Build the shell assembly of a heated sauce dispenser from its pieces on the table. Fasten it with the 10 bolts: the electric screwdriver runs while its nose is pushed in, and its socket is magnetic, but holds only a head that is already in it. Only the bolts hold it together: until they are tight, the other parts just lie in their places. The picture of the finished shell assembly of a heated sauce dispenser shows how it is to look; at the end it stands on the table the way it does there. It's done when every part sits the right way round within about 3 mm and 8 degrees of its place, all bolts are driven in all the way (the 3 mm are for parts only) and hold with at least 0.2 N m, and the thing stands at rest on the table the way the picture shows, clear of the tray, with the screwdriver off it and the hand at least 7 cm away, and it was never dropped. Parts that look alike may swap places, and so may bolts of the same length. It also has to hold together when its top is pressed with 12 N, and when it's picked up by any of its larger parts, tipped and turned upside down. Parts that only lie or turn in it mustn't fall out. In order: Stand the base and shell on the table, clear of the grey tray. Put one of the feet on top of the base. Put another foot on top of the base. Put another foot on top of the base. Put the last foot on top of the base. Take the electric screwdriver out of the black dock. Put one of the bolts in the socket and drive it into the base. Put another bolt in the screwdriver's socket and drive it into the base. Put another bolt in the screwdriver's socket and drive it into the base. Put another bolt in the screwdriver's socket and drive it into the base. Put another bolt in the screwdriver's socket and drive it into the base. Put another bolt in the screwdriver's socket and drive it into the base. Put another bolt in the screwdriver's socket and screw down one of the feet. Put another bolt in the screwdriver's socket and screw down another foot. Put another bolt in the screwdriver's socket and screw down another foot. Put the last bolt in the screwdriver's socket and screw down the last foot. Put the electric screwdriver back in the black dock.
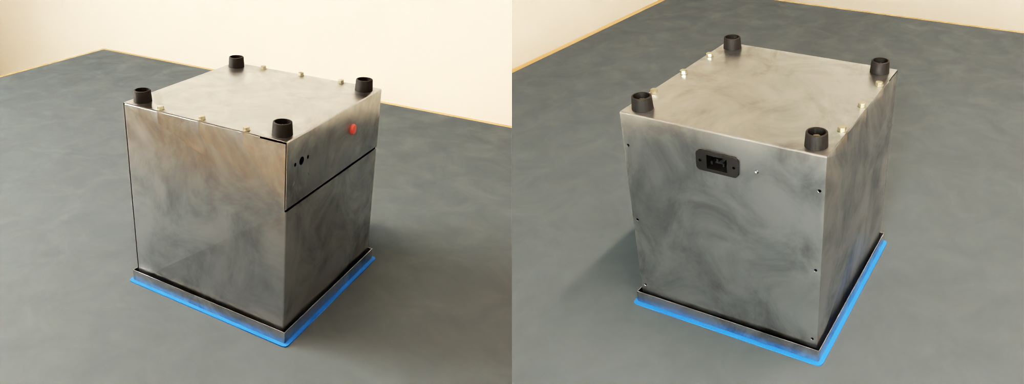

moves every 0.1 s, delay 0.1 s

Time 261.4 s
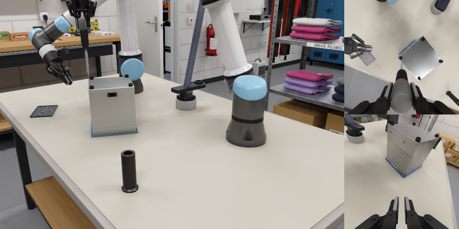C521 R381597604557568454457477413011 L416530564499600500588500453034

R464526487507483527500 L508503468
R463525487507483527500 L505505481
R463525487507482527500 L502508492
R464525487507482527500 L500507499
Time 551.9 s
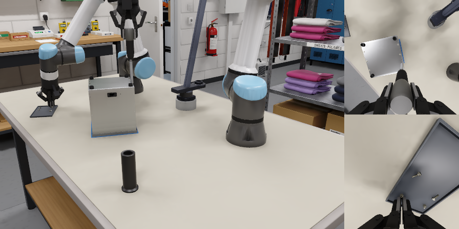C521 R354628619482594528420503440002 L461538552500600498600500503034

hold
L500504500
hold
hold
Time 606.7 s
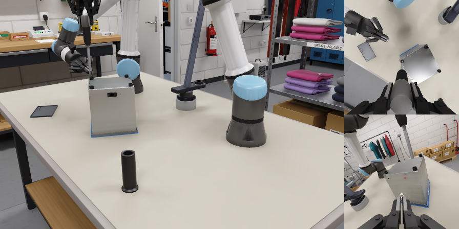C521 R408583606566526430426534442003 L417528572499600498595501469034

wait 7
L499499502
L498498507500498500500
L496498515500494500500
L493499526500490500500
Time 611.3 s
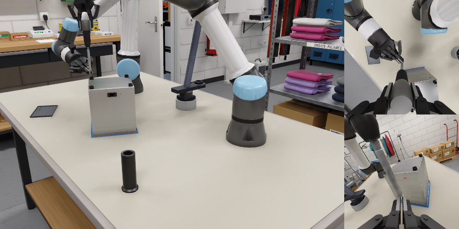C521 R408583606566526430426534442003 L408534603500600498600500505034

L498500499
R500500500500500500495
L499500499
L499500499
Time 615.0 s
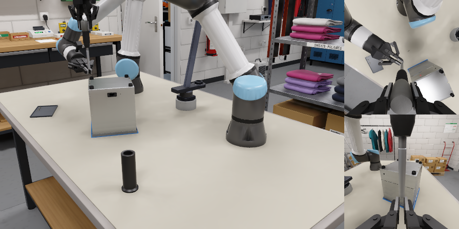C521 R407584605559528424421499439008 L407535603499600498597500474034

R498499502 L506489496
R496498506 L517489491
R489499510501499502512 L528490485
R479502513503496505500 L537494481
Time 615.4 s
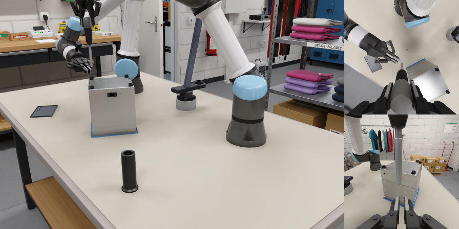C521 R405583607559528424421499439009 L412531601499600498596500474034

R469510510507492511500 L542497478
R463521504511488517500 L544497478
R460528499513486521500 L543497478
R458530496513485522500 L543498478
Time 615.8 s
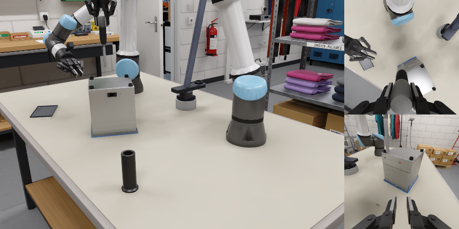C521 R391590610561548437431493428020 L431530591499600499596501474034

R458529496513485523500 L541498479
R458529496513485524500 L539498480
R458529497513486523500 L531501484
R457529497514486523500 L519506489
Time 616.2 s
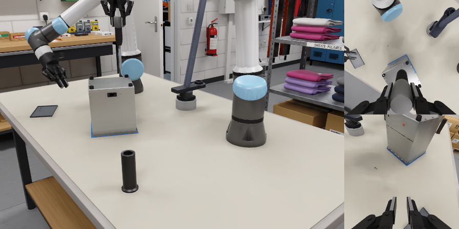C521 R373602609552576462453488412020 L448530582499600498596501474034

R457529497514486524500 L509507495
R457528496513485524500 L503505499
R460526496512486523500
R464522497511488521500 L500502500
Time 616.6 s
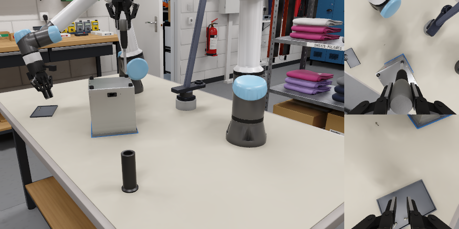C521 R354615608530595488476495403020 L452533580499600498596500474034

R471518498509490517500
R481512498506493511500 L500501501
R490506499503497507500 L500501501
hold
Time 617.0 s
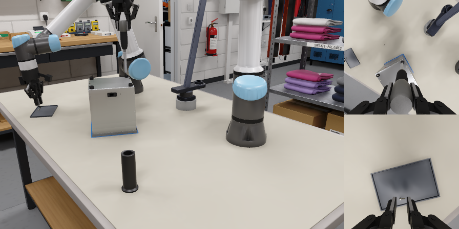C521 R343622607511599501489502401020 L452534580499600498596500474034

L500500500
R500500499
hold
hold
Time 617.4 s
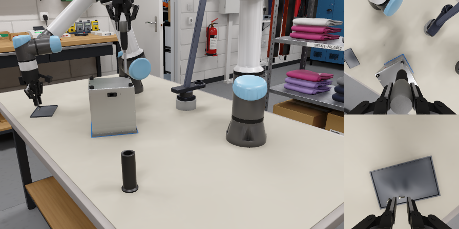C521 R343622607509600502489503401020 L452534580499600498596500474034

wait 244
R503500501500499500489 L500497500
R509501501500498500500 L500492499
R519500501500496501500 L501489499
R531500503500494502500 L501488500
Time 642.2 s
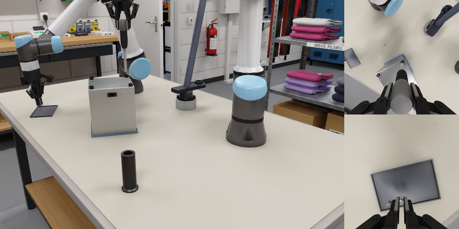C521 R346622608509600502491503400008 L452532580499600498596500474034

R540500503500493503500 L500491500
R548501503500492503500 L500496500
R552501503500491503500 L500499500
R552501503500491503500
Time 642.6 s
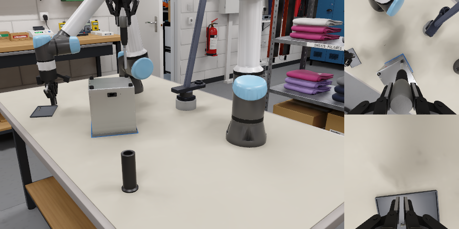C521 R364622609504600502503502400008 L452529580499600498596500474034

R552501502499491503500
R552500502499491503500
R552500502500491503500
R552501502500491502500
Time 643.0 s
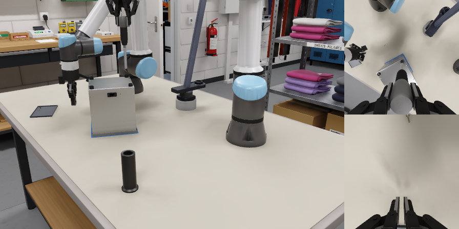C521 R387622610498600502516502401008 L452529580499600498596500474034

R552501502500491502500
R552501503499491503500
R548500503499491502500
R543500502500492502500
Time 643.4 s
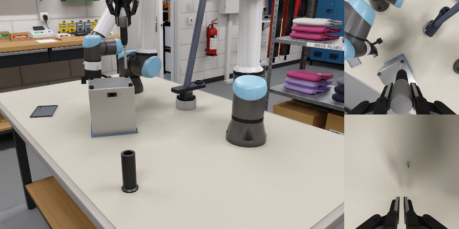C521 R410623611493600500530503405008 L452529580499600498596500474034

R534500501500494501500
R523501501500496500500
R513500500
R505500500
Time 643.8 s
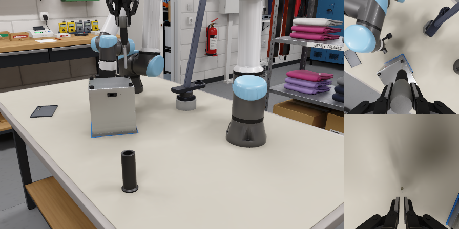C521 R423623612490600500537503407008 L452529580499600498596500474034

hold
hold
hold
hold
hold
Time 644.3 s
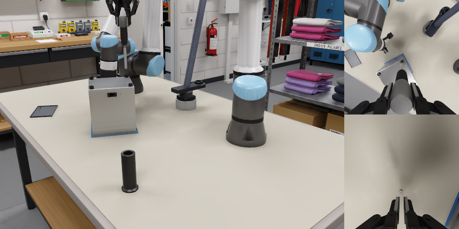C521 R424623612491600500537503407008 L452529580499600498596500474034

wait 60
R500501500500499500500
R498505500500497500500
R497509500500496500500
R497510500500497500500
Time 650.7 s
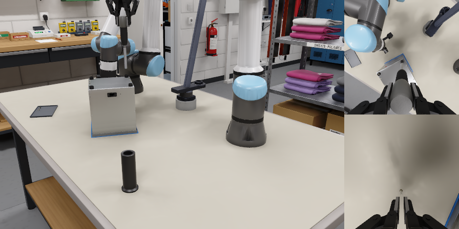C521 R424624612491600500539503408008 L452529580499600498596500474034

R498509500499498500500
R499507500
R500504499
R500503499
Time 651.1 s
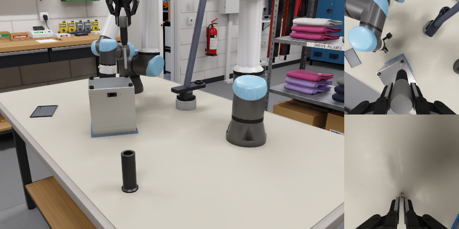C521 R423628612491600499542503409008 L452529580499600498596500474034

R500502500
R500502501
R500502500
R500502500
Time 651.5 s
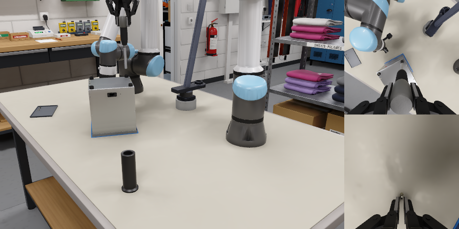C521 R423629612491600499542503409008 L452529580499600498596500474034

R500502500
hold
R500502501501500501503
R500502501501500501503
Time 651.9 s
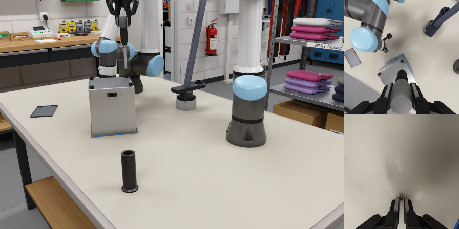C521 R423629612491600498542502409008 L452529580499600498596500474034

R500502500500500500503
R500502500500500500496
hold
hold
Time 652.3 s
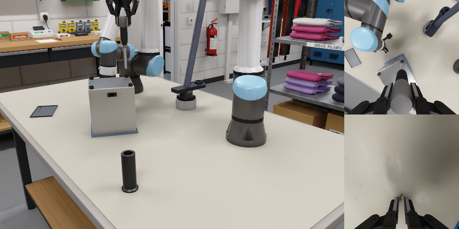C521 R423629612491600499542503409007 L452529580499600498596500474034

R500502500500500500497
hold
hold
hold
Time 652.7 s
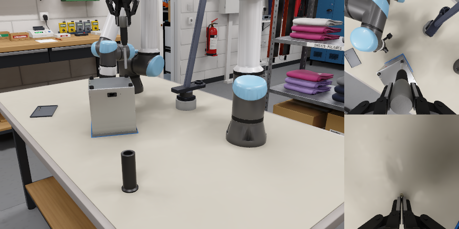C521 R423629612491600499542503409002 L452529580499600498596500474034

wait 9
R500498500
R500492500
R499481500500502497500
R497471500500506493500
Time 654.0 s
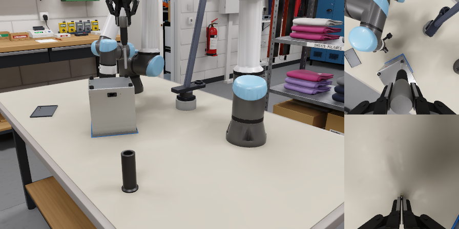C521 R423627612492600499542503409002 L452529580499600498596500474034

R495471498499512487500
R494476498499518481500
R493480498500520477500 L496498502500498500500
R492480497500521475500 L492498504500496500500
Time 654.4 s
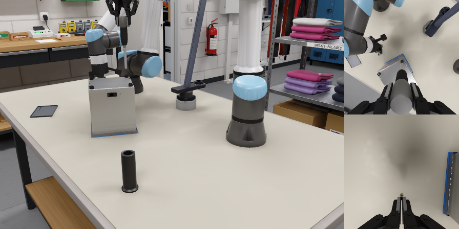C521 R421615611513599497523494403002 L452529580499600498597500474034

R492480497499522475500 L484498507500492500500
R492480497499522475500 L475499511500488500500
R492480497499522475500 L466498516500484500500
R492480497499522475500 L460498519501481500500
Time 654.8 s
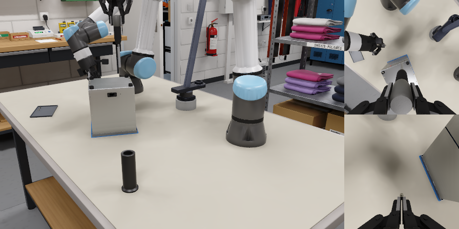C521 R418607610545588486488491401002 L443529584500600498599500488034

R491479496499522474500 L457498521501479500500
R491479496499521475500 L457499521500479500500
R491479497499521475500 L457499521500480500500
R491479497499522475500 L458498520500480500500
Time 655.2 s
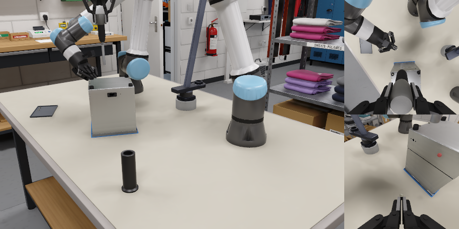C521 R414598608566568466455500411002 L425528593500600498598500520034

R491479496499522475500 L463499518500482500500
R490479496498522474500 L468502515501484501500
R490481496498520476500 L480506509501490501500
R491484497499517479500 L492508504
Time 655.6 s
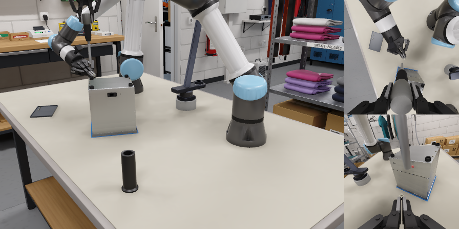C521 R410588607571542443431519430002 L409528600500600498590501544034

R493487498499513484500 L499506501500500500500
R496491499499509490500
R498496499499505494500
L500499500
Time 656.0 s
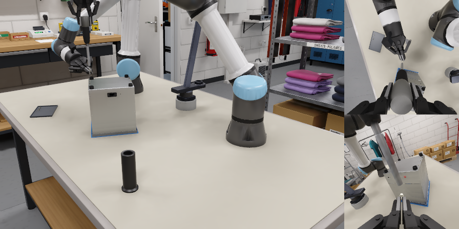C521 R408583606566527430425533442002 L409530601500600498589500545034

hold
hold
hold
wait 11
L500499500500498500500
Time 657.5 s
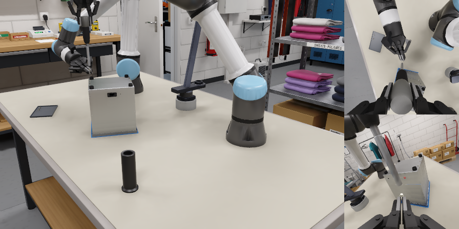C521 R407584606566526430426534442002 L409530601500600498589500545034

L500499500500495500500
L500499500500492500500
L501499500500488500500
L501499501500483500500
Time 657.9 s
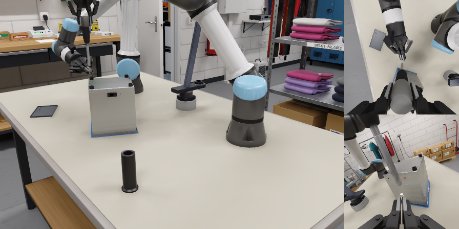C521 R407584606566526430425534442002 L409530601501600498585500553034

L501499501500481500500
L501500501500482500500
L501499500500485500500
L501499500500489500500
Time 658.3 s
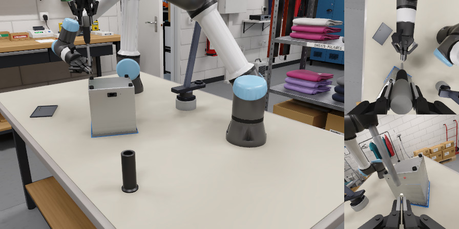C521 R407584606566526430425534442002 L409530601501600498567500574034

L501499500500493500500
L500500500500497500500
hold
L500499500
